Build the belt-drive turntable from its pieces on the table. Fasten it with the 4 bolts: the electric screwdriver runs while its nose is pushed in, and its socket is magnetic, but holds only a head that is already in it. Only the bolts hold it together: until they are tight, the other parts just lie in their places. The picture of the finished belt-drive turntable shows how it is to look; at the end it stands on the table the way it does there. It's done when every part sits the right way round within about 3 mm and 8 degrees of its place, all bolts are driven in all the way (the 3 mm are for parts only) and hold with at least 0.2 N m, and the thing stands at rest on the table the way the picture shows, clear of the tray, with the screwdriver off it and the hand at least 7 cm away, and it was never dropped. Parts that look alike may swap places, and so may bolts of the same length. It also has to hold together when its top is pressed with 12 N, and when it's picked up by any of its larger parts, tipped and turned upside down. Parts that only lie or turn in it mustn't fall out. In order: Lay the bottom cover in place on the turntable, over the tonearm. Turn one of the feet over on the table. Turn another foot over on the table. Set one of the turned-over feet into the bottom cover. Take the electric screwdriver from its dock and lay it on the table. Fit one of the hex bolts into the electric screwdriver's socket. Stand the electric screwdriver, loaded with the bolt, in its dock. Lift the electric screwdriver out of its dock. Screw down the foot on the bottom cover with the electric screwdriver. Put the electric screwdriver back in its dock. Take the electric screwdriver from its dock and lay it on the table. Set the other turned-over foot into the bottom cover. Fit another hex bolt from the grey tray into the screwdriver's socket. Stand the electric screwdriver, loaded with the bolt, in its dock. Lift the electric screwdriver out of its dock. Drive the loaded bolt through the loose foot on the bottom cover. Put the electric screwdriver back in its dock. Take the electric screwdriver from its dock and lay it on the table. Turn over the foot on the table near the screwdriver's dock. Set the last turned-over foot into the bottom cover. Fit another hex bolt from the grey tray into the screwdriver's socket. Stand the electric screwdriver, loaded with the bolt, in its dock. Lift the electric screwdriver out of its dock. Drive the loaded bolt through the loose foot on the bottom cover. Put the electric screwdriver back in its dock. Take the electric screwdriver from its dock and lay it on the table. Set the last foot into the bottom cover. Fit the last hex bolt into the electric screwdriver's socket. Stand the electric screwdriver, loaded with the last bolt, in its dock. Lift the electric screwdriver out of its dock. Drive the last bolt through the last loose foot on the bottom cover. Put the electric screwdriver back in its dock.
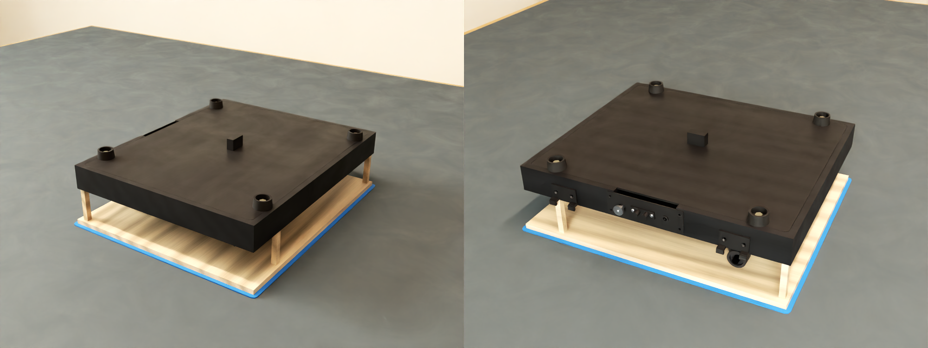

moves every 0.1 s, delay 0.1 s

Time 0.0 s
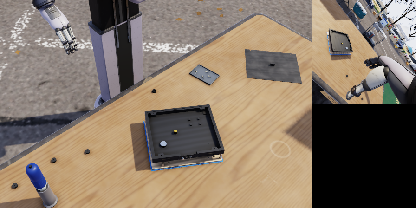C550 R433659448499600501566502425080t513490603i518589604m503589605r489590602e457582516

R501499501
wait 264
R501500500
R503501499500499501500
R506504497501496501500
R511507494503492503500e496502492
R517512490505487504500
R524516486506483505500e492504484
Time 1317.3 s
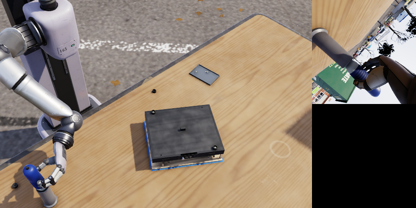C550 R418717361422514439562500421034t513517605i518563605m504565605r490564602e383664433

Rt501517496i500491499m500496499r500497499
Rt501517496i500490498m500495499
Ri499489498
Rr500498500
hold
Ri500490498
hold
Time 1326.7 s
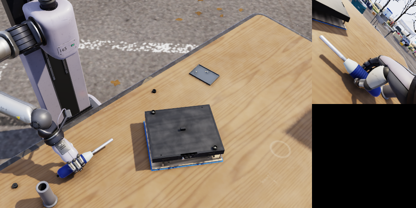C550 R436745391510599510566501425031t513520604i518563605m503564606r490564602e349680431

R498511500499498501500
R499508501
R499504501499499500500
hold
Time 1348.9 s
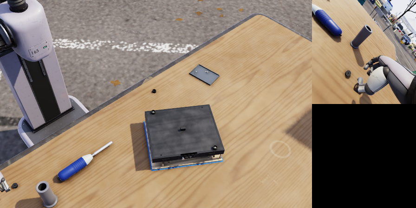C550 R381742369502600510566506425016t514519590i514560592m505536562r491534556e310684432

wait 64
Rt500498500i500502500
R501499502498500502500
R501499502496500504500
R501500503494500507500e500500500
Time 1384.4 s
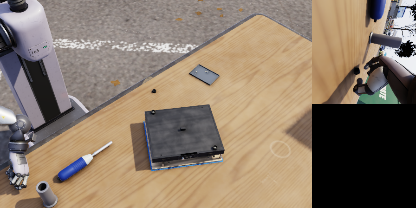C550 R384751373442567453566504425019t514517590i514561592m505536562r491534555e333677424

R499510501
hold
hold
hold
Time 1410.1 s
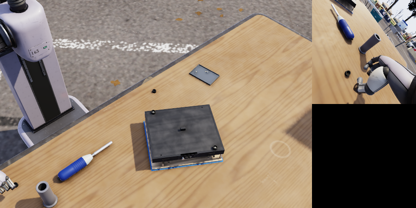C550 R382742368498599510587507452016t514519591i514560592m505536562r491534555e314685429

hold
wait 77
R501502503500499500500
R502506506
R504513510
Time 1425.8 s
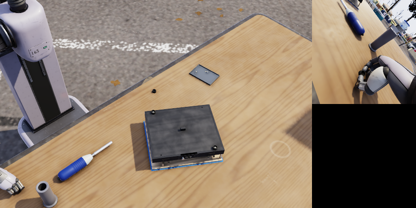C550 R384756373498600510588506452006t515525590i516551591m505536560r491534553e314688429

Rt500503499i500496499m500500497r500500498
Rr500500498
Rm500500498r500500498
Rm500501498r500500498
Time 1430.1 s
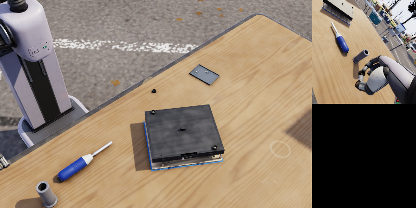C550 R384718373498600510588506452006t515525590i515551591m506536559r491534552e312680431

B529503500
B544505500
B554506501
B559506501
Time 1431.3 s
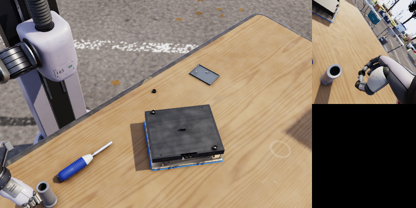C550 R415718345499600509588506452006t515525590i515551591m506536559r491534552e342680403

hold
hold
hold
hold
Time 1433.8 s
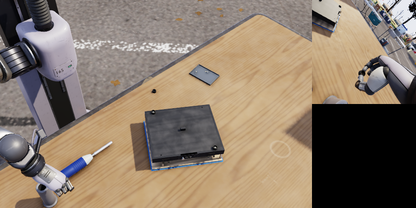C550 R440718357498600509588506452006t515525590i515551591m506536559r491534552e356671400

R565499534
R565498534
R566498534e553485502
R565499535
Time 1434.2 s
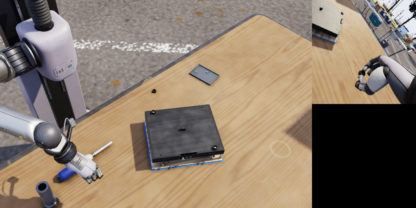C550 R459718367498600509588506452006t515525590i515551591m506536559r491534552e371665400

R564500534
R563500533
R563499532e556497511
R563500532
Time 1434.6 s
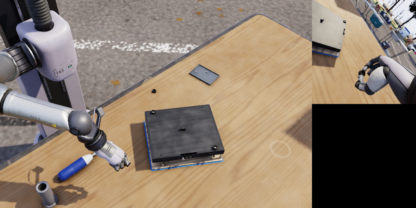C550 R479718377498600510588506452006t515525590i515551591m506536559r491534552e389662402

R561503532
R557509530
R549519526
R539529520
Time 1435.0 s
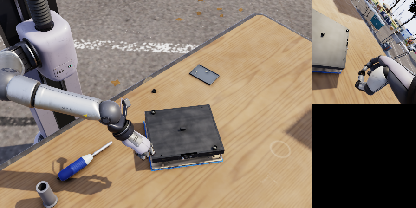C550 R497719386498600510588507452006t515525590i515551591m506536559r491534552e405664407

R528534515e529520507
R520534510
R512529507
R506523504
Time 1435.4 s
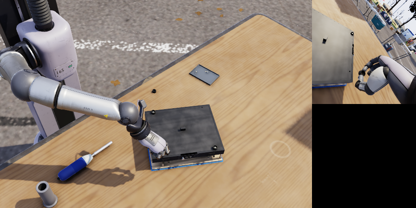C550 R506729390498600510588506452006t515525590i515551591m506536559r491534552e413670409

R502514502
hold
R500502501
hold
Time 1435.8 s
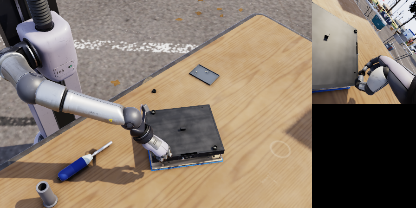C550 R507734391498600510588506452006t515525590i515551591m506536559r491534552e414671409

hold
hold
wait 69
B498504500
B497509500
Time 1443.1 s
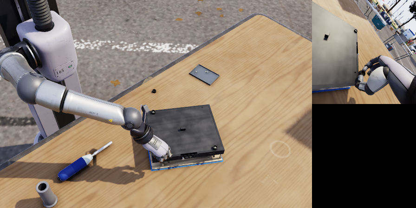C550 R507734391498600509588506452006t515525590i515551591m506536559r491534552e415671410

B497509500
R501499503
hold
hold
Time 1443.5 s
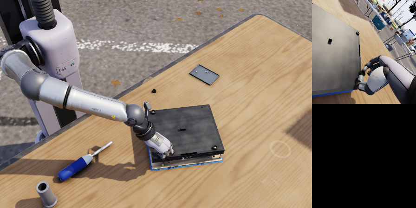C550 R509734394498600509588506452006t515525590i515551591m506536559r491534552e416671412

hold
hold
hold
hold
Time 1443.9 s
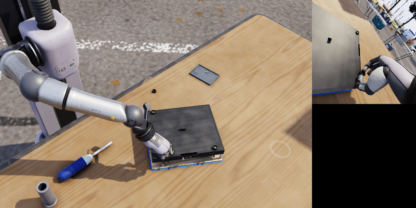C550 R508734393498600509588506452006t515525590i515551591m506536559r491534552e416671412

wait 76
R500500501
R500504501
R500509501e500510500
R500512501
R500510501
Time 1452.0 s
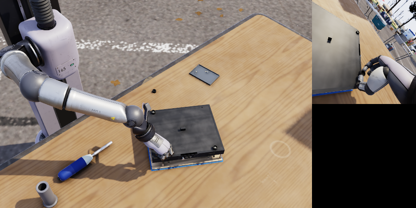C550 R508736393498600509588506452006t515525590i515551591m506536559r491534552e416673412

hold
hold
hold
hold
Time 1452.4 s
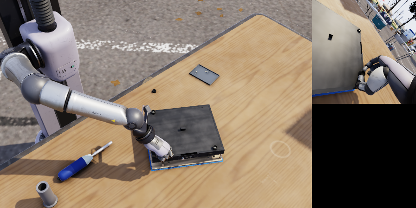C550 R508738393498600509588506452006t515525590i515551591m506536559r491534552e416674412

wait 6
Ri500499500
Ri500499500
Rt500498500i500502500
Rt500497500i500503500
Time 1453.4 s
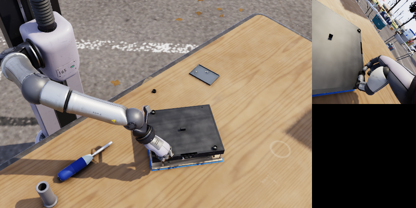C550 R508738393498600509588506452006t515525590i515551592m506536559r491534552e416674412

Rt500495501i500504500
Rt499493501i499508500m500500501r500500501
Rt499496500m500500502r500500502
hold
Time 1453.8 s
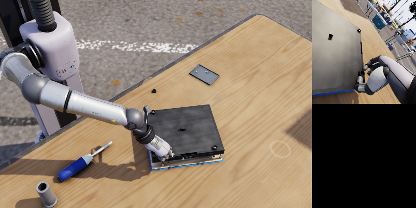C550 R508738393498600509588506452016t514519591i515558592m506536560r491534553e416674412

Rm500500502r500500502
hold
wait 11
R500494501
R500487501e500487500
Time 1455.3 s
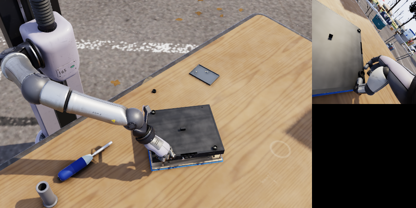C550 R508738393498600509588506452018t514518591i514560592m505536562r491534555e416674412

R500480501e500481500
R499481501
hold
hold
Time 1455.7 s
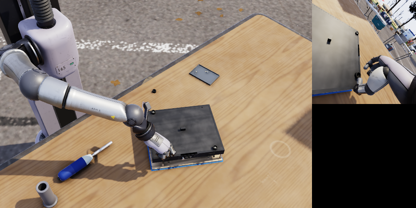C550 R508733393498600509588506452018t514518591i514560592m505536562r491534555e416669412

R500497501
hold
hold
hold
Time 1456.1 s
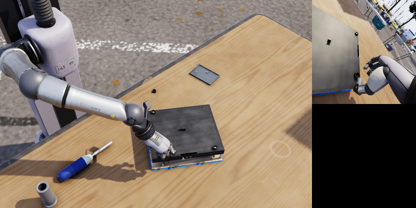C550 R508732393498600509588506452018t514518591i514560592m505536562r491534555e416669412

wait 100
R500495501
R500490501
R500482501
R500476501
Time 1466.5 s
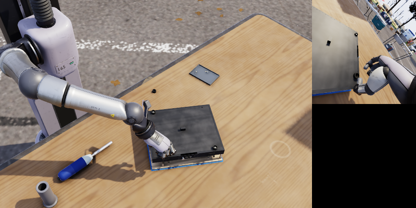C550 R508730393498600509588506452018t514518591i514560592m505536562r491534555e416668412

R500476501
R500479501
R500486501
hold
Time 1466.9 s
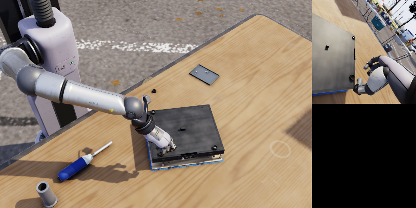C550 R508724393498600509588506452018t514518591i514560592m505536562r491534555e415666413

hold
hold
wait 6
R500499502e499505497
Re497512492
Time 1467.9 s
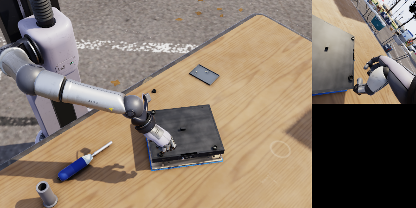C550 R508723393498600509588506452018t514518591i514560592m505536562r491534555e415666413

Re495520488
Re495524486
R500499500e495528486
Re496529487
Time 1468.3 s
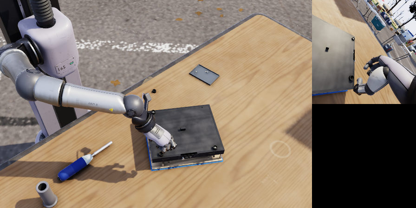C550 R509723394498600509588506453018t514518591i514560592m505536562r491534555e413672409

Re497531489
Re498526492
hold
hold
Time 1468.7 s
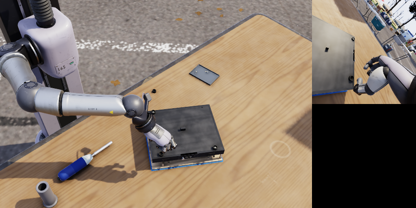C550 R509723394498600509588506452018t514518591i514560592m505536562r491534555e413680406

hold
hold
hold
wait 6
B500505500
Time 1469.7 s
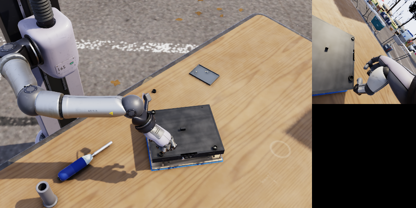C550 R509723393498600509588506452018t514518591i514560592m505536562r491534555e413681406

B500515500
B500527500
B501539499
B501549499
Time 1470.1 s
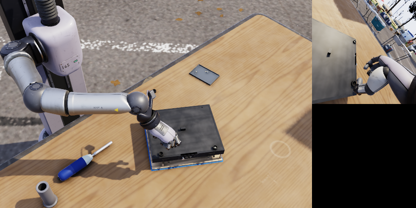C550 R516723400499600509588506452018t514518591i514560592m505536562r491534555e420681412

B501557499
B501563499
B501568499
B501570499
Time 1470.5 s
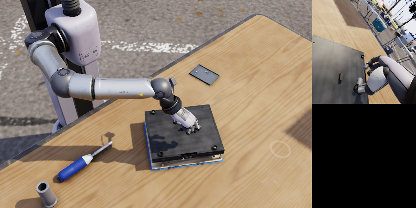C550 R534723416499600509588506452018t514518591i514560592m505536562r491534555e439681428

B500570499
B501568499
B501564499
B501558499
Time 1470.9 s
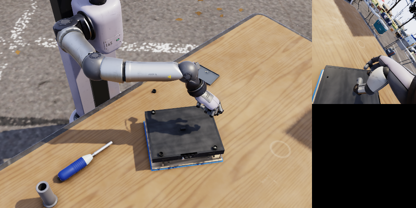C550 R556723434499600509587506452018t514518591i514560592m505536562r491534555e460681446

B500550500
B500540500
B501529500
B501517499
